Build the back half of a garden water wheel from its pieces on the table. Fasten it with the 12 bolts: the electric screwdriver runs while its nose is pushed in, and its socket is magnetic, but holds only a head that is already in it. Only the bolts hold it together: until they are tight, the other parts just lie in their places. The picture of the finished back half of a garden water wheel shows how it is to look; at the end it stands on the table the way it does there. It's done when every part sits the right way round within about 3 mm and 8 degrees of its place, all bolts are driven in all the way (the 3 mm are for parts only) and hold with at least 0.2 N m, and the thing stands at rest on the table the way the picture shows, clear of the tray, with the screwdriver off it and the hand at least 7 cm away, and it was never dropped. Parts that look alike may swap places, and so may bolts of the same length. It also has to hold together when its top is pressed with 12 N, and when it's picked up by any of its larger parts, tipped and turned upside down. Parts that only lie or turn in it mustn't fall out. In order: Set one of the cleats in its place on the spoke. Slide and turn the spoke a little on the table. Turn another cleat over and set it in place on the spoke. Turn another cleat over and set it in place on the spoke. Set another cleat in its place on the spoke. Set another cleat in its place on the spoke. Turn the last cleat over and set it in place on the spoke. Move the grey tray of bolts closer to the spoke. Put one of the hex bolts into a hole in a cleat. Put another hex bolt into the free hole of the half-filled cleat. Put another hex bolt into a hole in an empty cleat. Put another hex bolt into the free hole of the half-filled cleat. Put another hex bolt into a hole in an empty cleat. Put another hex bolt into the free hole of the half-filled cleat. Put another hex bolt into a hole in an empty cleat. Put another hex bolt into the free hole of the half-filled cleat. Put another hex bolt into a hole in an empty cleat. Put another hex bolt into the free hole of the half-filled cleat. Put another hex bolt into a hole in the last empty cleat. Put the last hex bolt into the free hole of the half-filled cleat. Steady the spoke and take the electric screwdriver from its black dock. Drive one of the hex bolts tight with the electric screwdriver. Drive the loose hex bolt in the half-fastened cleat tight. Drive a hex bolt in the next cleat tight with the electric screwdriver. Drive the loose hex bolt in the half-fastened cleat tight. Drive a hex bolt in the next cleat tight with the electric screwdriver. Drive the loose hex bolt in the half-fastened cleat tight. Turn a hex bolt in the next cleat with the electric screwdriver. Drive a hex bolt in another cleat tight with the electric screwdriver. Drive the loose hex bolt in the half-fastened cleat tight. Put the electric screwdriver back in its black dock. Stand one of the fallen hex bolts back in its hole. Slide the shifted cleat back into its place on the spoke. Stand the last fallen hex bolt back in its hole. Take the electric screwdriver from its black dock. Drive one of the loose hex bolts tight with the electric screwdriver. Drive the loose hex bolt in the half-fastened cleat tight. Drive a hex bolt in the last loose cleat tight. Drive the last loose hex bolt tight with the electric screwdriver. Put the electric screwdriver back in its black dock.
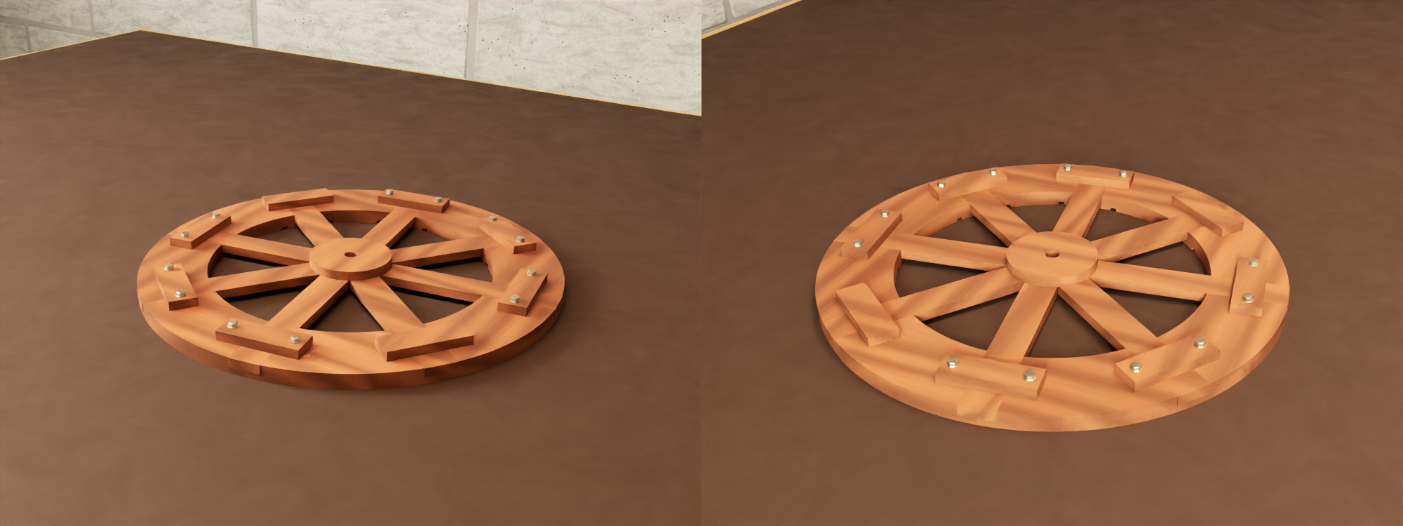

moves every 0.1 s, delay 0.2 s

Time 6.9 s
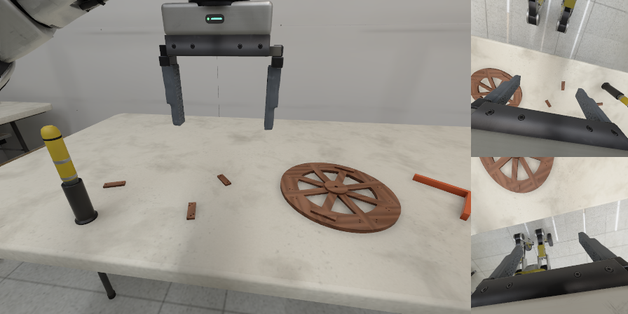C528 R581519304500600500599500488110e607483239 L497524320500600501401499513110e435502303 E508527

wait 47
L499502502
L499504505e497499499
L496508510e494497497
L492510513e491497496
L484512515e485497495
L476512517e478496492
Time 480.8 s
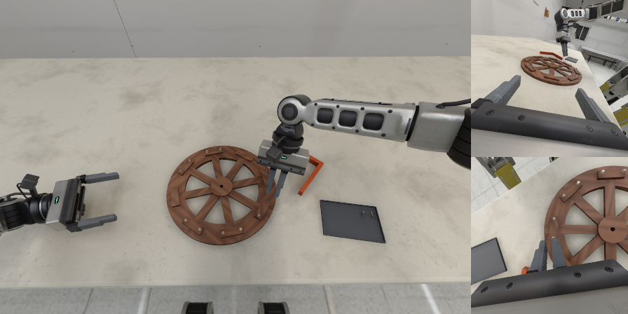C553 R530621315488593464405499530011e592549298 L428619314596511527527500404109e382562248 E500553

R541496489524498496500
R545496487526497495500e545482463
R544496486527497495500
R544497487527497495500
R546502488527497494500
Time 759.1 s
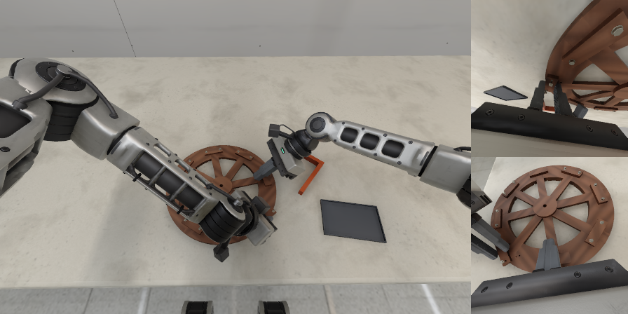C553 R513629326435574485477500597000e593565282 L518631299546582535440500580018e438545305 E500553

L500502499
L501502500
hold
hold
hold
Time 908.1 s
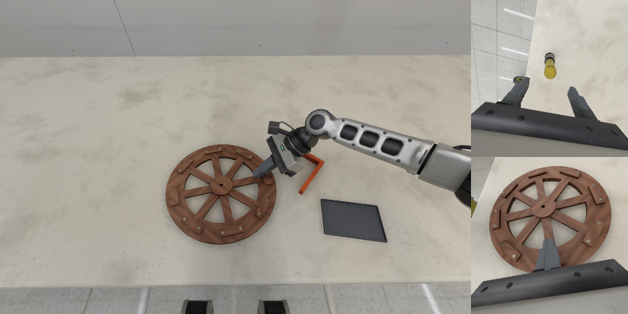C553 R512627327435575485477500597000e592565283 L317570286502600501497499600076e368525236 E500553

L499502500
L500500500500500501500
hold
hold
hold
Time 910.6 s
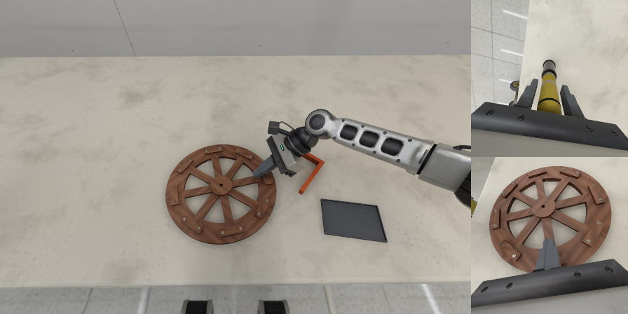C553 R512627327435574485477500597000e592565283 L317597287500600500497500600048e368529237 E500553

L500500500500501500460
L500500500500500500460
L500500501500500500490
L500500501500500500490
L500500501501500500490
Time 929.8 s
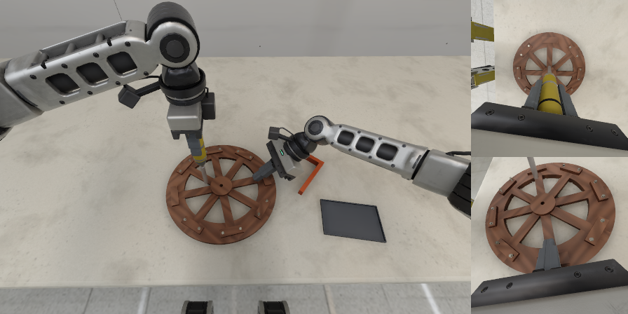C553 R512632327434573485477499597000e591568282 L487586317500600501497499600029e417543301 E500553

L548494488
L546496489
L540499492
L532502494
L521504495
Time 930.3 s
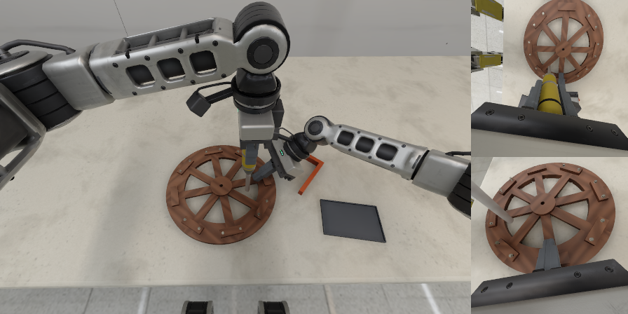C553 R512632327434573485477499597000e591568282 L512584311500600501497499600029e441542306 E500553

L513505497
L506505499
L502504501
hold
hold
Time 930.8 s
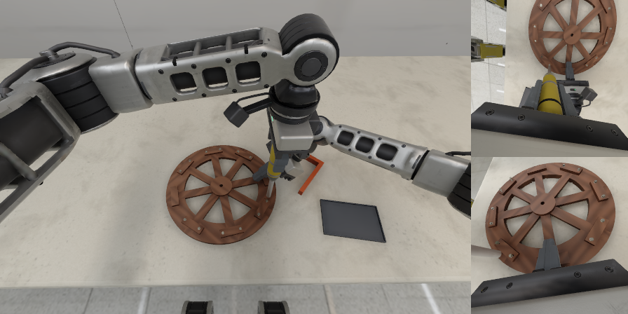C553 R512632327434573485477499597000e591568282 L519586309501600501497499600029e447543305 E500553

L500500500
hold
L500500501
hold
hold
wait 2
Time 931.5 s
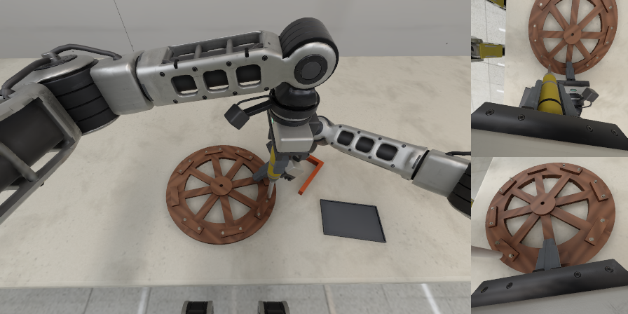C553 R512632327434573485477499597000e591568282 L519587309501600501497499600029e447543305 E500553

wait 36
L500501501
L500504501
L500507501
L500507501
L500505501
L499505501
L499505500
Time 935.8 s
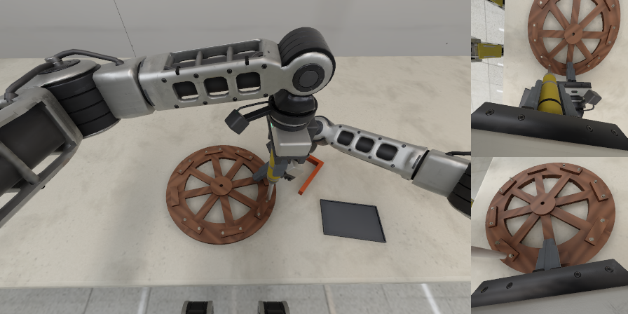C553 R512632327434573485477499597000e591568282 L519590309501600501497499600029e447544305 E500553

L500505500
L500504501
L500504501
L500505501
L500505501
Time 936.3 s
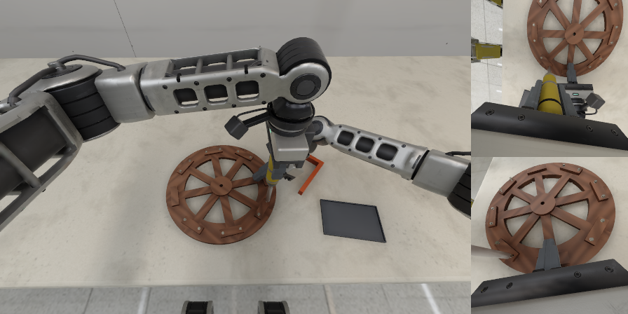C553 R512632327434573485477499597000e591568282 L519593309501600501497499600029e447546305 E500553

L500507501
L500509501
L499508502
L499508502
L501509502
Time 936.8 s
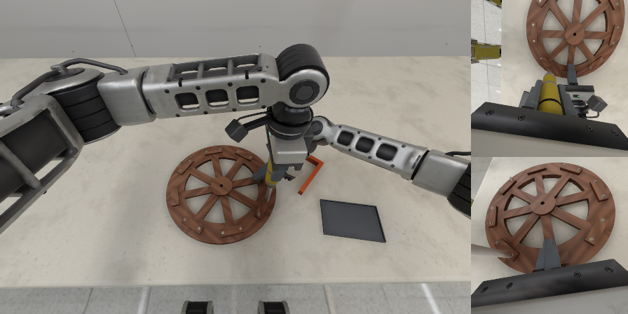C553 R512632327434574485477499597000e591568282 L518594309500600500497500600029e447546305 E500553

L502510501
L500510501
L500508501499500500500
hold
hold
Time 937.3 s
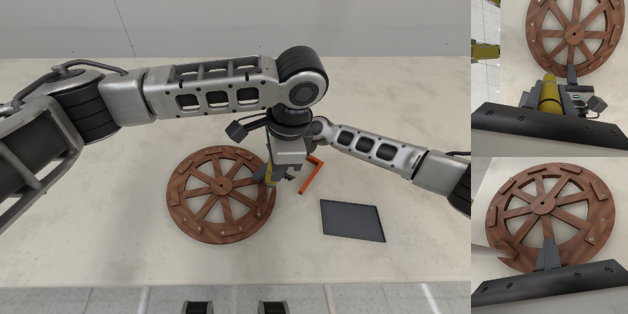C553 R512632327434574485477499597000e591568282 L519594309500600501498499600029e447547305 E500553

hold
hold
L499508501
hold
hold
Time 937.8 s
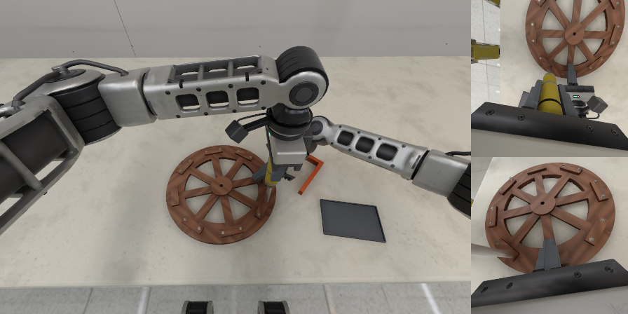C553 R512632327434574485477499597000e591568282 L519595309501600501498499600029e447547305 E500553

L500507500
hold
hold
L500507501
hold
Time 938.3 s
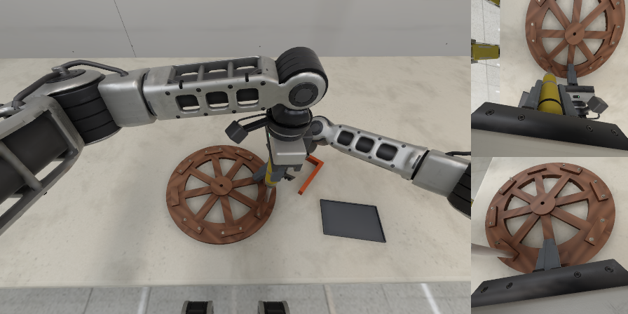C553 R512632327434574485477499597000e591568282 L519595309500600501498499600029e447547305 E500553

L500508501
hold
hold
L500508500
hold
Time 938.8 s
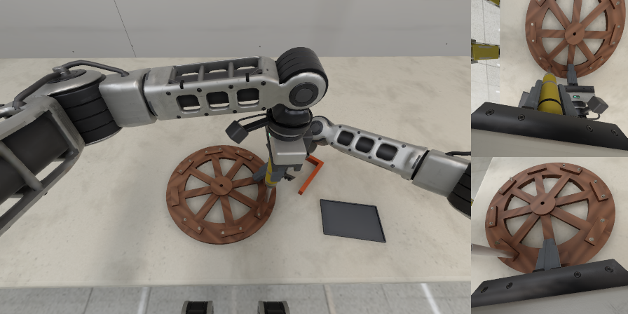C553 R512632327434574485477499597000e591568282 L519595309500600501498499600029e447547305 E500553

hold
L499508500
hold
hold
L500508501
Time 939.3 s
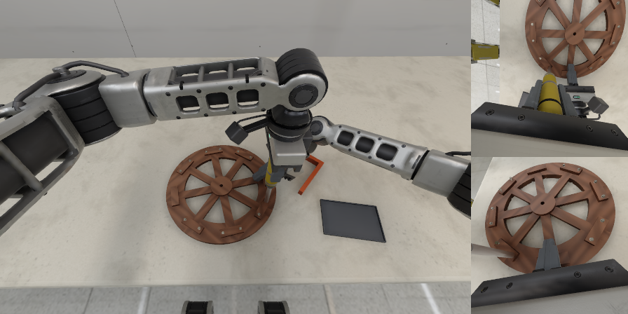C553 R512632327434574485477499597000e591568282 L519595309500600501498499600029e447547305 E500553

L499508501
hold
hold
hold
hold
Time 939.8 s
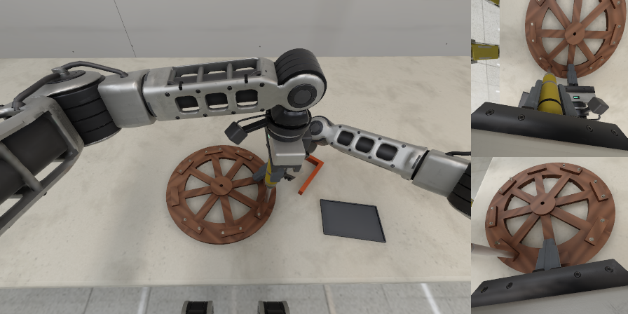C553 R512632327434574485477499597000e591568282 L519595309501600501498499600029e447547305 E500553

hold
hold
hold
L500507501
hold
